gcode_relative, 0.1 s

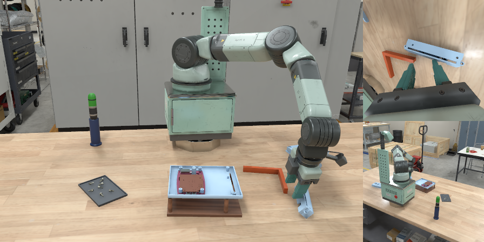R 460 214 54, -36 -1 -93, 93 2 -36, 45. Camera 1257 -218 573, -93 11 -35, 11 99 1

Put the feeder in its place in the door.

G91 G1 X1.2 Y0.7 Z0.2 A0.4 B-0.9 C4.4 S45.1
